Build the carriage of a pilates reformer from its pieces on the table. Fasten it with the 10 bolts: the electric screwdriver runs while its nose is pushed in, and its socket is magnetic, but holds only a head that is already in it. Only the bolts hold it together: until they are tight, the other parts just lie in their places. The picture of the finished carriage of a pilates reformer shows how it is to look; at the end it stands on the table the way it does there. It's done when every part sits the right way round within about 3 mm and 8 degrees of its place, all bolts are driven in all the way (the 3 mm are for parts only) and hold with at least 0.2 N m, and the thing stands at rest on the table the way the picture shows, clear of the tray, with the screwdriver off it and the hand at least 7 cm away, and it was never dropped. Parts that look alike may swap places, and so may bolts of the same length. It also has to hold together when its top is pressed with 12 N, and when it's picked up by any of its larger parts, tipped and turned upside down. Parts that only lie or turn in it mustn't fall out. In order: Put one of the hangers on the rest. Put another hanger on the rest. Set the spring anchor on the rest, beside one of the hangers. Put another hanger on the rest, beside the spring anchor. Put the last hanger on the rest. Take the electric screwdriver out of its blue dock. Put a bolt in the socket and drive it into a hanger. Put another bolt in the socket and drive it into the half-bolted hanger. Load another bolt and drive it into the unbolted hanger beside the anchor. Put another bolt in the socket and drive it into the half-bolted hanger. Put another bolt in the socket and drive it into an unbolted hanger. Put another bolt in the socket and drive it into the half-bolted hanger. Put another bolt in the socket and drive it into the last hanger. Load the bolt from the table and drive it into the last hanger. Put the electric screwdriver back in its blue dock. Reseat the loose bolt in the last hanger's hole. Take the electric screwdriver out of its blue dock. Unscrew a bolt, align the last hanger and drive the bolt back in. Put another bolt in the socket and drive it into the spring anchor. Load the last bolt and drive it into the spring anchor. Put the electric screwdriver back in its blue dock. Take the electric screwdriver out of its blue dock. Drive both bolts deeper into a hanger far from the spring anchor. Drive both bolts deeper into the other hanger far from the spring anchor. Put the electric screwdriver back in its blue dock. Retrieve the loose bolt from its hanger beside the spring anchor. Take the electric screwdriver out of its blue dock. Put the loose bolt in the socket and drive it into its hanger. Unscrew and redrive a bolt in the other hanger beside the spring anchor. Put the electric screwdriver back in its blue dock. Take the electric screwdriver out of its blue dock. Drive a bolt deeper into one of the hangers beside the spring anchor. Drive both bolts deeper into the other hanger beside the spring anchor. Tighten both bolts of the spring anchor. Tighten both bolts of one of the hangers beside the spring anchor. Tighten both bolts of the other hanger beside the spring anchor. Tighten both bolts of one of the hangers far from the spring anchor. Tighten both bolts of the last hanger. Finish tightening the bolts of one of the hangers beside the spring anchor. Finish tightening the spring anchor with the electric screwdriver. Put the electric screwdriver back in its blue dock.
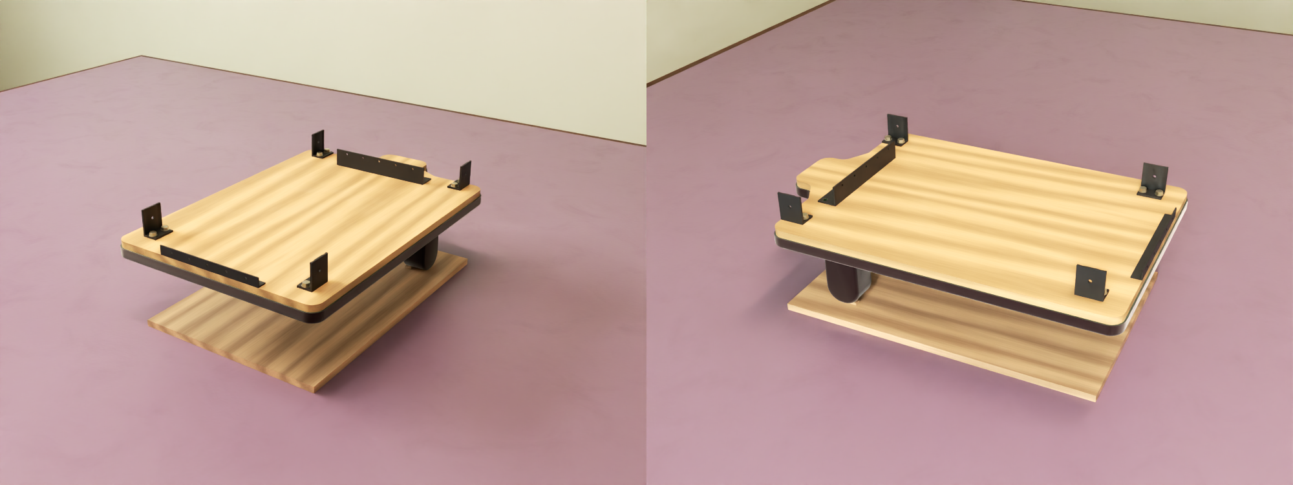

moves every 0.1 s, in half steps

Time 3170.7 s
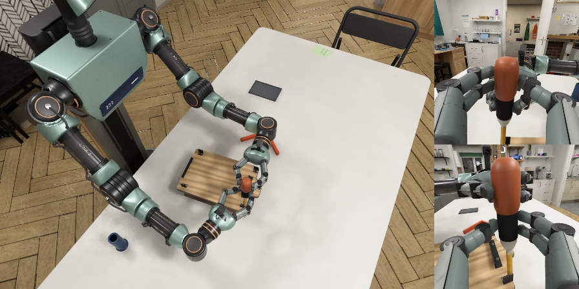C556 R513721350566501575575498434023t500481644i512522646m488521646e410711353 L515709353464497407407501536028t500522645i512477646m488477646e471709454

hold
hold
hold
hold
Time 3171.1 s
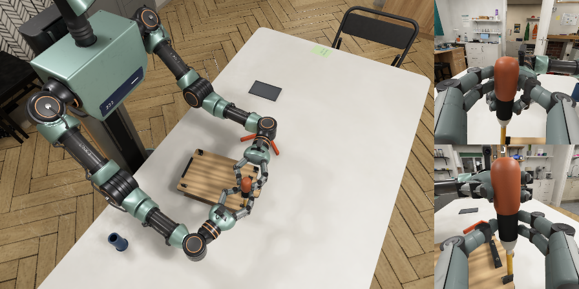C556 R513721350566501575575498434023t500481644i512522646m488521646e410711353 L515709353464497407407501536028t500522645i512477646m488477646e471709454

hold
Lm500525490
hold
hold
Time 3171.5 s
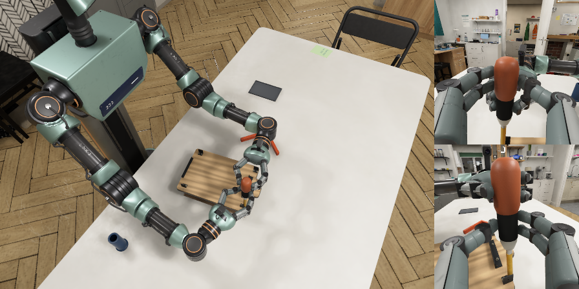C556 R513721350566501575575498434023t500481644i512522646m488521646e410711353 L515709353464497407407501536028t500522645i512477646m488477646e471709454

hold
hold
hold
hold
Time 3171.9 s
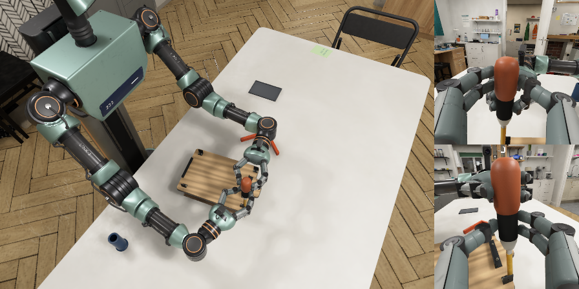C556 R513721350566501575575498434023t500481644i512522646m488521646e410711353 L515709353464497407407501536028t500522645i512477646m488477646e471709454

hold
hold
hold
hold
